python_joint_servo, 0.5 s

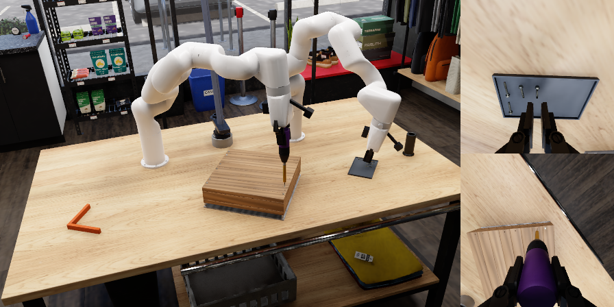R joints 31 40 13 50 -7 85 -9, 587 81 307, 7 8 -99, 77 -64 0, 36. L joints -24 14 -5 129 8 48 17, 432 515 56, -13 -16 -98, 78 -63 0, 10. Camera 1753 -376 946, -85 20 -49, 26 96 -6
right.servo_j([0.545, 0.692, 0.222, 0.871, -0.131, 1.485, -0.166])
right.gripper.move(0.036)
left.servo_j([-0.420, 0.242, -0.079, 2.255, 0.132, 0.842, 0.297])
left.gripper.move(0.010)

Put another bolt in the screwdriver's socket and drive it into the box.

right.servo_j([0.544, 0.690, 0.223, 0.886, -0.131, 1.471, -0.164])
right.gripper.move(0.000)
